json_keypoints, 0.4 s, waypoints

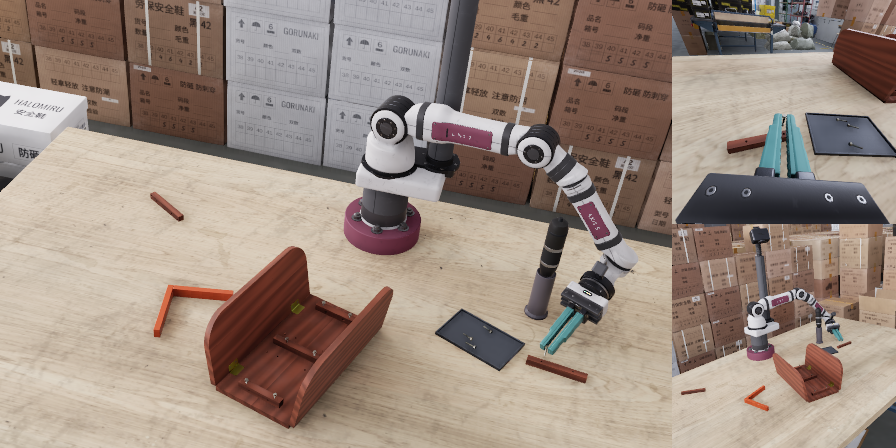R 308 386 51, 83 -44 -34, -47 -88 1, 6. Camera 1606 226 1195, -79 -16 -59, -25 97 7
{"arm": {"points": [208.2, 438.5, 91.9, 314.0, 397.1, 51.2, 301.9, 374.1, 51.4]}}

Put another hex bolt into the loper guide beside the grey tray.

{"arm": {"points": [208.2, 438.6, 89.4, 312.4, 394.3, 48.2, 303.0, 376.5, 48.4]}}
